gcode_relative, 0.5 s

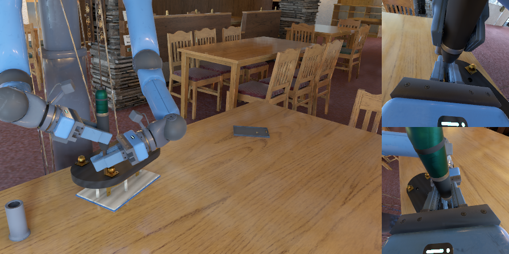R 525 -107 216, 12 87 -48, 99 -15 -1, 30. L 521 -126 140, -14 -94 -30, -99 15 1, 14. Base. Camera 1291 -403 573, -74 55 -38, 58 81 3

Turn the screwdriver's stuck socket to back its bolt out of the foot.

T1 G91 G1 X5.1 Y0.8 Z-1.3 A0.3 B3.1 C-0.1 S0.0
T2 G91 G1 X2.8 Y0.4 Z-0.3 A-0.1 B1.6 C2.4 S0.0
